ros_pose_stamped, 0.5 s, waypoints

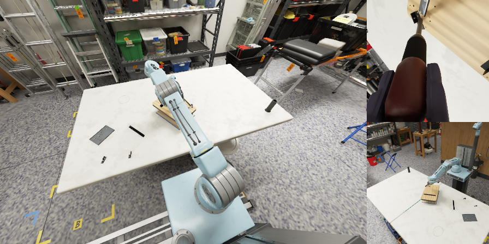R 704 -11 235, -29 -56 -77, 34 69 -63, 34. Base. Camera 11 160 772, 59 -21 -78, -34 -94 0
pose: {position: {x: 0.7042, y: -0.0112, z: 0.2355}, orientation: {x: -0.216, y: -0.916, z: 0.327, w: 0.081}}
gripper: {position: 0.0338}
base: {forward: 0.0000, left: 0.0000, turn_left: 0.000}

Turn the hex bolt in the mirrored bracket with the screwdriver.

pose: {position: {x: 0.7047, y: -0.0095, z: 0.2287}, orientation: {x: -0.216, y: -0.907, z: 0.352, w: 0.088}}
gripper: {position: 0.0251}
